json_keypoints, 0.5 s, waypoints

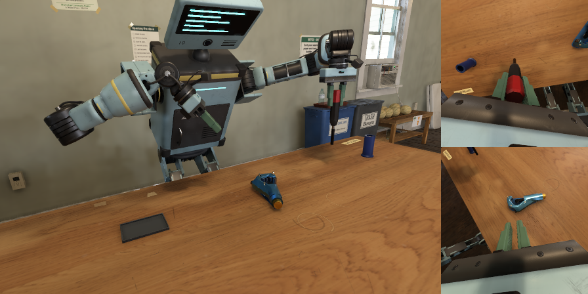R 443 -102 974, 27 58 -77, 91 -42 0, 12. L 501 358 1011, 0 0 -100, -41 -91 -1, 28. Base. Camera 1115 -438 1143, -85 44 -29, 47 88 -5
{"right": {"points": [411.2, -171.2, 1066.4, 428.9, -94.9, 974.2, 457.6, -108.2, 974.0]}, "left": {"points": [500.5, 357.6, 1130.5, 491.0, 336.6, 1010.4, 510.6, 379.8, 1010.6]}, "base": [0.0, 0.0, 0.000]}

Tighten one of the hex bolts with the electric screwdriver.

{"right": {"points": [411.1, -171.3, 1066.4, 428.8, -94.9, 974.2, 457.5, -108.3, 974.1]}, "left": {"points": [494.8, 167.7, 1111.9, 489.6, 157.7, 991.9, 499.8, 176.6, 991.8]}, "base": [0.0, -0.1, 0.000]}
